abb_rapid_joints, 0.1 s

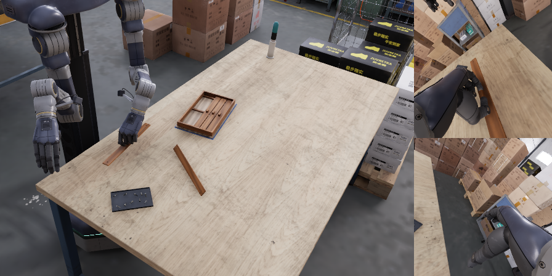R joints 10 7 41 129 4 -84 -10, 347 -465 222, 18 -16 -97, 72 -65 24, 96, tips 15 -12 123, 21 106 124, 4 106 125, -13 107 122, -28 104 102. L joints -25 14 -18 92 28 -76 -40, 336 -119 63, 0 0 -100, -11 99 0, 5, tips 17 -33 106, 18 -62 107, 7 -44 66, -10 -41 59, -21 -40 53. Torso joints 610. Base. Camera 1233 -1037 1115, -39 68 -62, 84 54 7
T_ROB_R: MoveAbsJ [10.0,7.4,41.1,129.3,3.8,-84.4,-9.7], vmax, fine, tool0;
T_ROB_R: g_MoveTo 96.0;
T_ROB_R: Set_thumb [15.0,-12.0,123.1];
T_ROB_R: Set_index [21.1,105.7,124.2];
T_ROB_R: Set_middle [4.0,106.2,125.3];
T_ROB_R: Set_ring [-12.5,106.7,121.6];
T_ROB_R: Set_little [-28.2,104.4,102.2];
T_ROB_L: MoveAbsJ [-25.1,13.7,-17.8,91.8,27.8,-76.1,-40.1], vmax, fine, tool0;
T_ROB_L: g_MoveTo 5.1;
T_ROB_L: Set_thumb [17.3,-32.7,105.9];
T_ROB_L: Set_index [17.9,-62.0,107.2];
T_ROB_L: Set_middle [6.5,-43.6,66.1];
T_ROB_L: Set_ring [-9.7,-41.3,59.3];
T_ROB_L: Set_little [-21.4,-40.3,53.4];
Set_torso [609.8];
Set_base [0.0,0.0,0.0];

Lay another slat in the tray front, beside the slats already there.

T_ROB_L: MoveAbsJ [-24.1,12.7,-16.4,93.8,24.0,-75.0,-33.9], vmax, fine, tool0;
T_ROB_L: g_MoveTo 0.0;
T_ROB_L: Set_thumb [18.1,-35.1,105.3];
T_ROB_L: Set_index [17.9,-59.3,106.1];
T_ROB_L: Set_middle [6.5,-43.6,66.5];
T_ROB_L: Set_ring [-9.7,-40.8,59.7];
T_ROB_L: Set_little [-21.3,-40.3,53.3];
Set_base [0.0,0.1,0.0];
